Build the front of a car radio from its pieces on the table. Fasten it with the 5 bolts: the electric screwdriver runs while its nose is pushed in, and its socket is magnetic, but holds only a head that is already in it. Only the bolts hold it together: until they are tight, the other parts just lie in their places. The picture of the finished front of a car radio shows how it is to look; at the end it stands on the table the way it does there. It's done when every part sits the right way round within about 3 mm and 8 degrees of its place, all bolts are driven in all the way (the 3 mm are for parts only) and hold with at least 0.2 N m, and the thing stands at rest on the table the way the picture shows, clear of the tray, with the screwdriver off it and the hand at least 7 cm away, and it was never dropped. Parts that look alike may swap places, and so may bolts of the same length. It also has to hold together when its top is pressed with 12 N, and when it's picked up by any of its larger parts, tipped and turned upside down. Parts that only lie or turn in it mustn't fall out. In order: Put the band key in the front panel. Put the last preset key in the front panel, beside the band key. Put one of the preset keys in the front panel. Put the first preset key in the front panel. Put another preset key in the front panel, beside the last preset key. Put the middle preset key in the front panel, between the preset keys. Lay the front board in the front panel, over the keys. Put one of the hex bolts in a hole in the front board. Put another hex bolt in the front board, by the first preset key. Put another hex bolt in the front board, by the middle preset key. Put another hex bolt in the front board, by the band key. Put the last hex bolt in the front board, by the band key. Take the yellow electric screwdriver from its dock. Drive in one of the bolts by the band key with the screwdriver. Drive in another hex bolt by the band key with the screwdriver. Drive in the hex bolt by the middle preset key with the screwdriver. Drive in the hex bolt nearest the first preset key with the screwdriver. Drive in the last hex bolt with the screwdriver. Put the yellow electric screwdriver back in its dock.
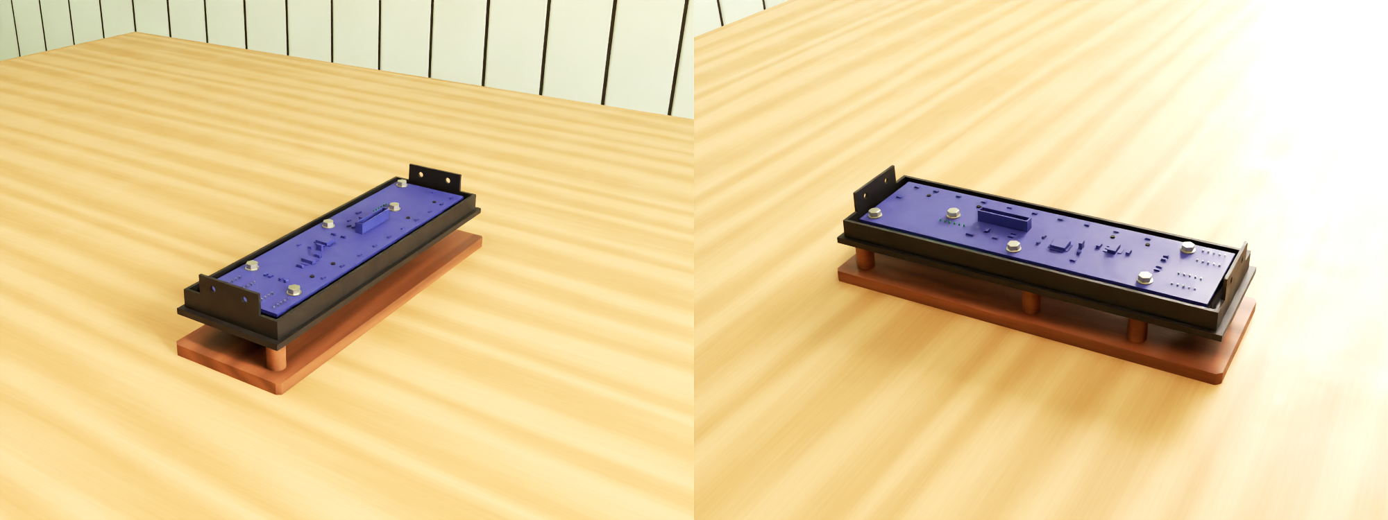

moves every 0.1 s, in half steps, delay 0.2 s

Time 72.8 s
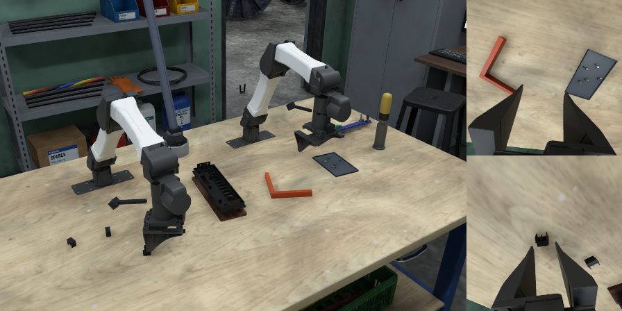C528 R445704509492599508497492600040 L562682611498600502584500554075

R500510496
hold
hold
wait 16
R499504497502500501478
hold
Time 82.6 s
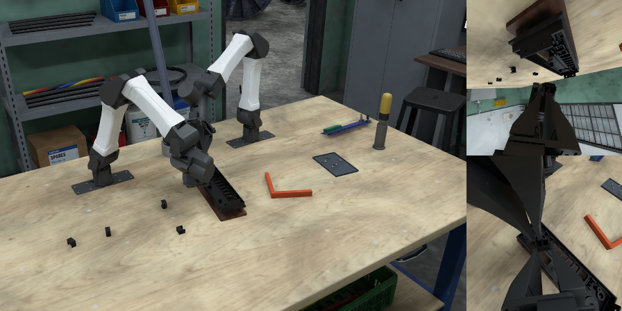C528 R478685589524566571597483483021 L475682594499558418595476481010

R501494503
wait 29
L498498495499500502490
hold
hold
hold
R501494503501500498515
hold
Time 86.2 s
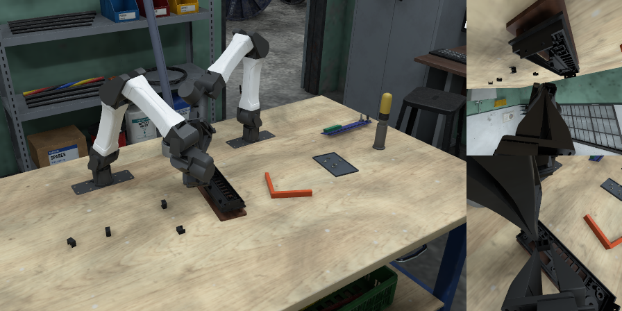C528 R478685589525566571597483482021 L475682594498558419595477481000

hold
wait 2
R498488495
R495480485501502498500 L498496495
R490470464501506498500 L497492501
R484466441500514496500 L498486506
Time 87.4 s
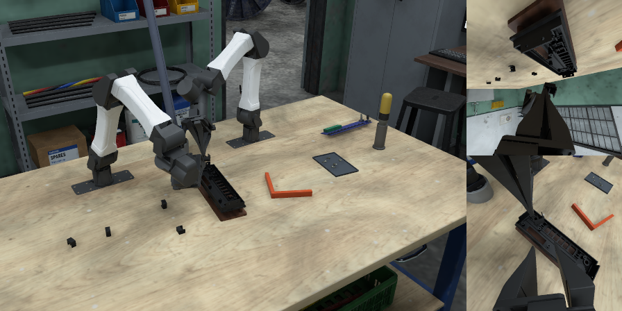C528 R474678573536566566593480469036 L475679595500561420596478484000

R448504451485510507500 L523514440533470508500
R446528478478494519500 L528520442533468508500
R445550505472480530500 L534524444533466508500
R444560517469470537500 L540530451533464510500
R444560517466464539500 L545532455533462510500
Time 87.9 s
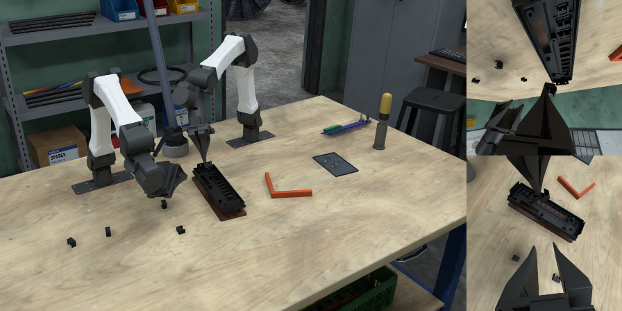C528 R463679558542575551588480458032 L478679581511578439599487501000

R450552513467464537500 L550534463533462510500
R454544508471470532500 L551536468532462512500
R464530504478478524500 L546538479526466510500
R474520501484484515500 L539538487521472508500
R485510501490488509500 L525532497516482504500
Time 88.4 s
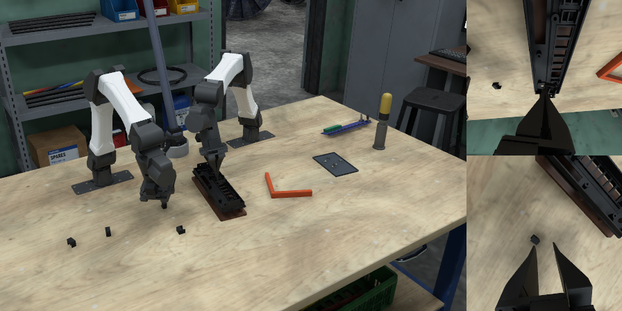C528 R450693561503594535599501486032 L489687570518592467595491529000

R491506501493492506500 L514524497507490503500
R496502500 L509516499504494501500
L502512501
L502508501
hold
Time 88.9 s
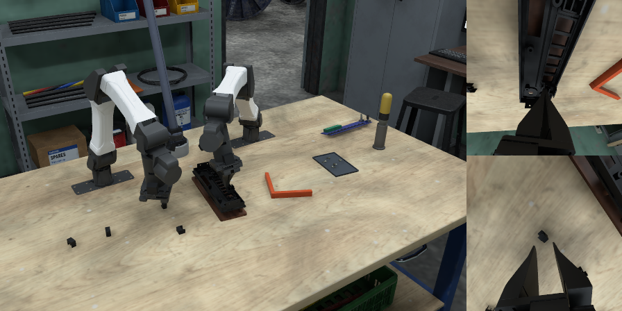C528 R446696561492596527599509495032 L495694569519596479591491541000

hold
hold
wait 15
L499504502
L499504502501500503500
L501508503500500504500
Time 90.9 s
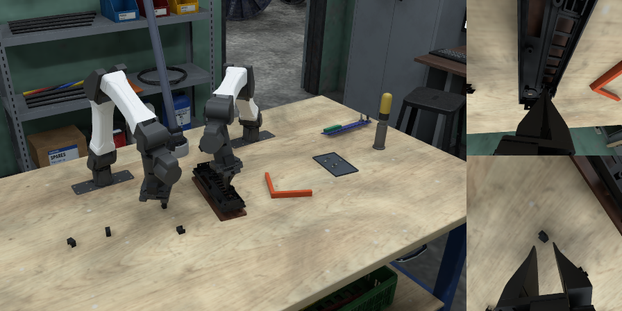C528 R446696561492596527599509495032 L495694569519596479591491541000

L497510503
L497508503
L500502500
L496500500
L490498505
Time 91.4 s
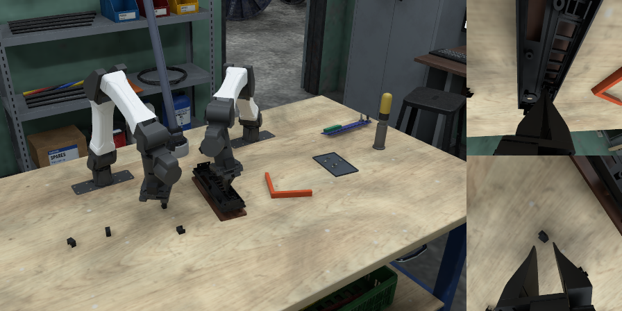C528 R446696561492596527599509495032 L494697569518596480591492541000

L485498505
L483500504
L490504503500502504500
L497512501504502512500
L499514502507502515500
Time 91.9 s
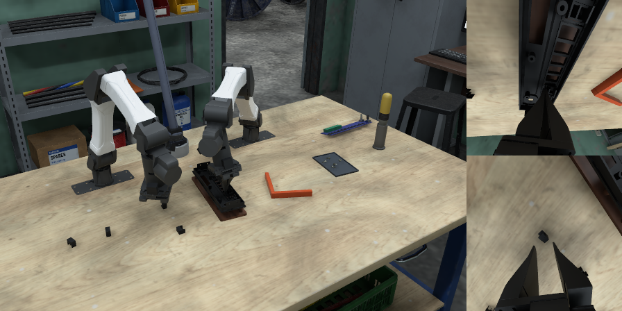C528 R446696561492596527599509495032 L493697570518596480591491541000

L496510500508502518500
L498512499509500516500
L499512497509500516500
L498510499506500513500
L498508499
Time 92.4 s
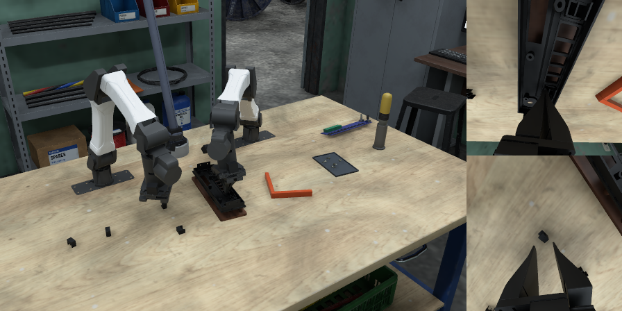C528 R446696561492596527599509495032 L494699569507599485591500541000

hold
hold
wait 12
L498508499502500501514
L498508499502500501508
hold
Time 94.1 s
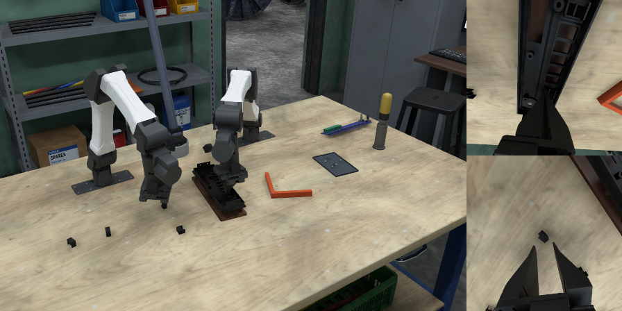C528 R446696561492596527599509495032 L494699569504599486591502540006

hold
L500506500
L500500500
L499488502
L502472501
L502464501
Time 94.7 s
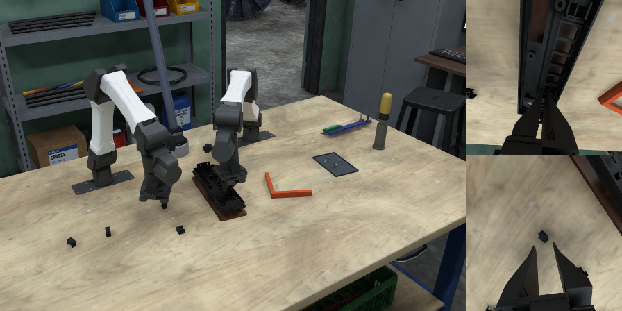C528 R446696561492596527599509495032 L494699569504599486591502541006

L500466500
L499478502
hold
L502500501502500501500
hold
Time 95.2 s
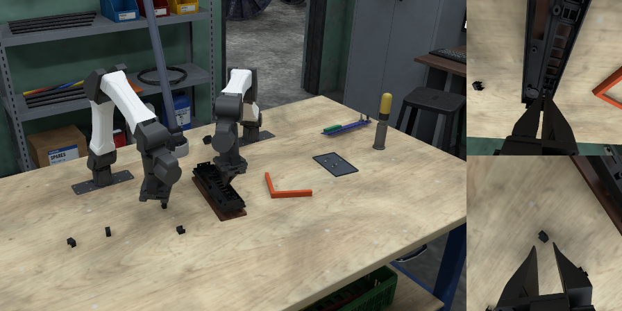C528 R446696561492596527599509495032 L494691569504599486591502540006

hold
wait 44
R500500500498496499500
R500502500498492499500
R500506500501486498500
R500510500503478499500
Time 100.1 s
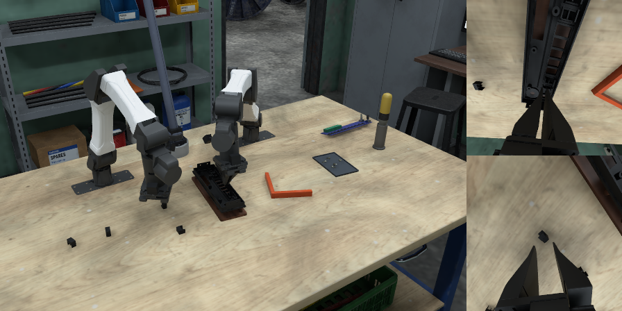C528 R446696561492596526600509496032 L494691569504599486591502541006

R500516500503470499500
R503520499503466497500
R503522499503464497500
R503522499501462496500
R503520499501464496500
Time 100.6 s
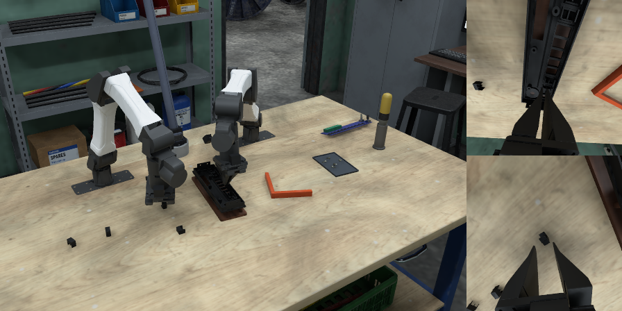C528 R446699561488596527598507518032 L494691569504599486591502541006

R503518499503466497500
R501516498503472499500
R501514498501480498500
R503510499501488498500
R503506499
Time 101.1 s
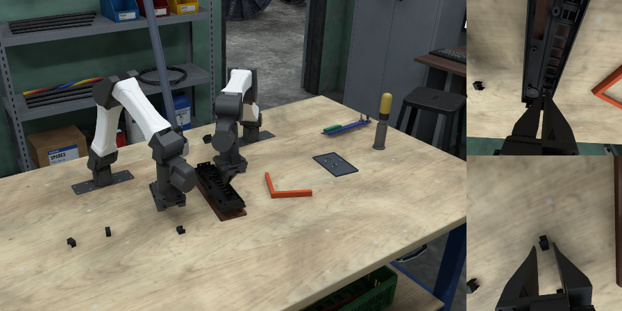C528 R446703561483595525590504543032 L494691569504599486591502541006

hold
hold
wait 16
R503502499500498500478
hold
hold
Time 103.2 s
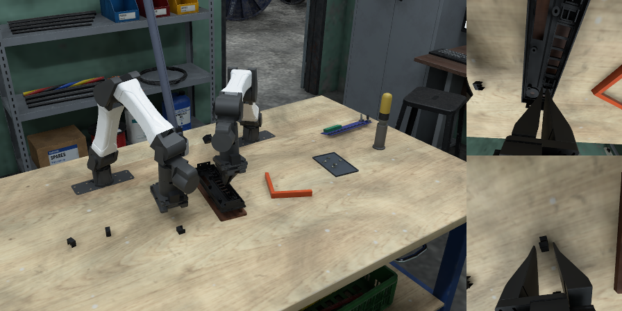C528 R446704561483595525588504547032 L494691569504599486591502541006

hold
L499502502500504500504
R500502500500498500497 L494500504499512497500
R500502500500498500497 L493494508495522496500
R500502500499500502506 L482484514488540491500
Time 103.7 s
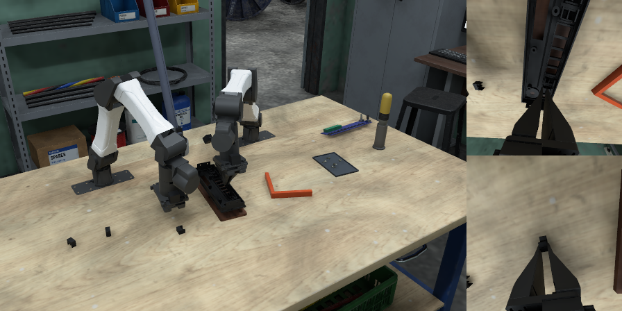C528 R446704561483595525588503548013 L494691569504599486592502539010

L474476522484556485500
L469472527481564482500
L470472529482566480500
L473476531482566478500
R500500500 L477480532483568477500
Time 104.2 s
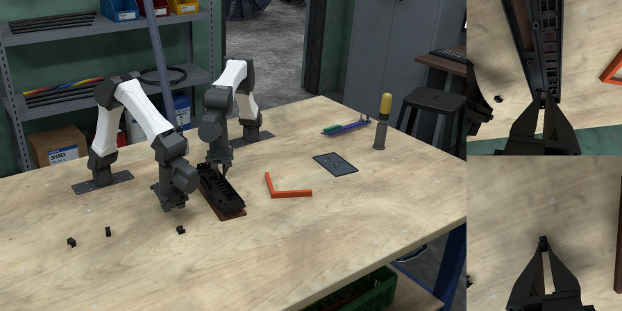C528 R446704561483595524588504548013 L489688573506597475600496505010

R502492501 L480480531481566476500
R503484503500500500500 L480480531482564474500
R509474510501504496500 L478480535480564473500
R522466521505510493500 L480480537479566471500
R540462541511518489500 L485480539479564471500
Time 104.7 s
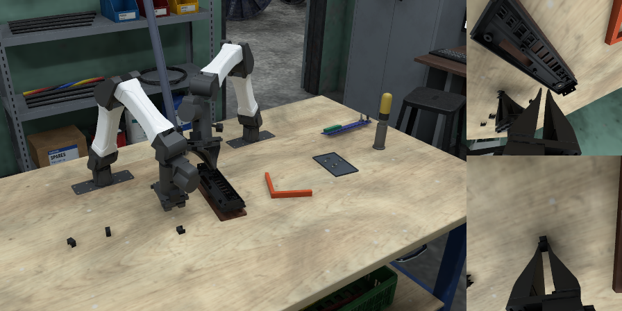C528 R446703561482595525588504548013 L483683581505591458584474453010

R555464557518526486500 L487482540478562468500
R568464570525532484500 L488484543478562468500
R572462574528534483500 L488486544477560466500
R574456577532534484500 L489486545475560465500
R570452575533532487500 L491490546475558465500
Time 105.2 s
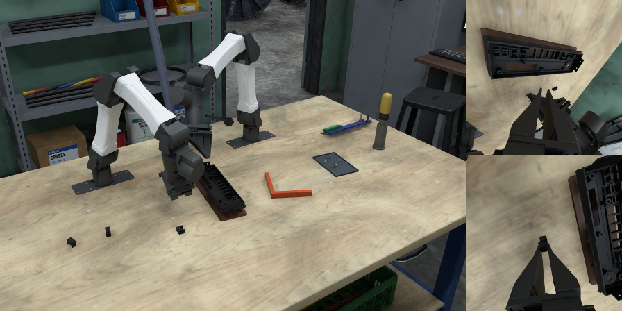C528 R456695572496592538594491532013 L479679591499581441540446425010

R560454568533528491500 L495494543476550467500
R549458557530522494500 L497496537479542471500
R536466541523516496500 L498498527482532478500
R525474529516512497500 L499498519489522485500
R516480519511508498500 L500500513491514490500
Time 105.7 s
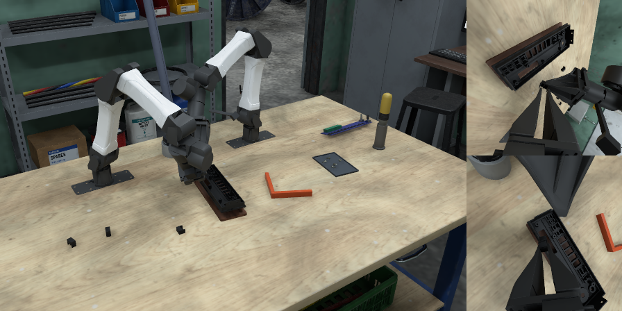C528 R472685589516578560597477503013 L476677601490569429488428432010

R510486514 L501500509494510493500
R504492506503502499500
R503496503
hold
hold
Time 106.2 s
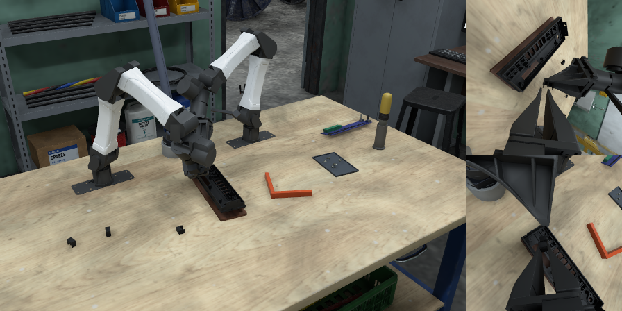C528 R475681593520573565597477495013 L477677604486565426474425439010

hold
hold
hold
hold
hold
hold
hold
hold
hold
hold
hold
L497498501
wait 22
L501500498
L500504496
L497508492
L496516488
L497520484
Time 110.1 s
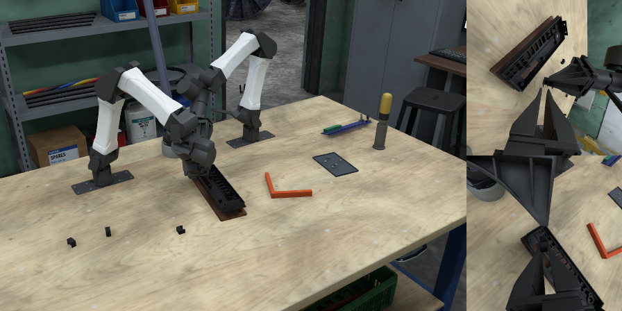C528 R475681593520573565597477495013 L476677604486565425474425439010

L500522483
L499518485
L500514489
L498510493
hold
